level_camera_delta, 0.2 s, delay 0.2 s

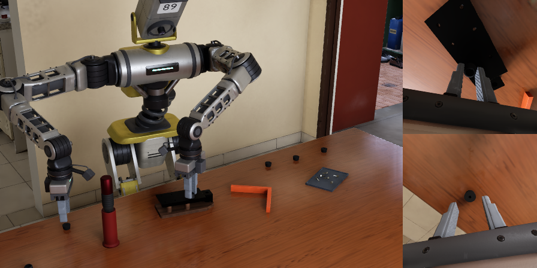R -399 864 1474, 0 100 0, 6 0 -100, 42. L -35 851 1576, 0 100 0, 45 0 89, 21. Base. Camera 916, 0 39 92, 100 0 0

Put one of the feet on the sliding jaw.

L500501500500500500515 B500500500
